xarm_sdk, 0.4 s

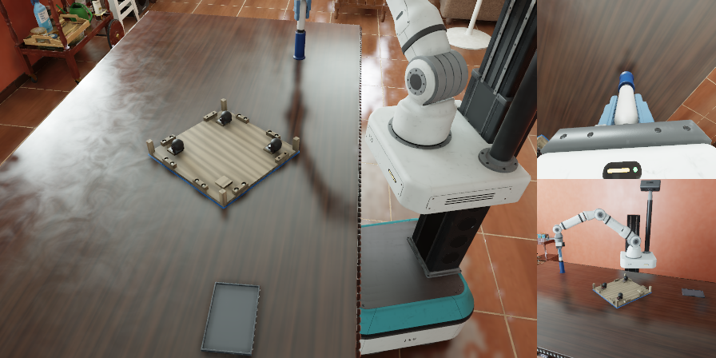R 232 -655 164, 1 -1 -100, -96 -27 0, 30. Base. Camera 612 829 776, -13 -72 -68, -99 17 0
arm.set_servo_cartesian([232.4, -655.5, 164.3, -179.8, -0.4, -74.3])
arm.set_gripper_position(231)
base.move(0.0, 0.0, 0.0)

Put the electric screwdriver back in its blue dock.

arm.set_servo_cartesian([232.6, -654.5, 164.1, -179.8, -0.5, -74.3])
arm.set_gripper_position(401)
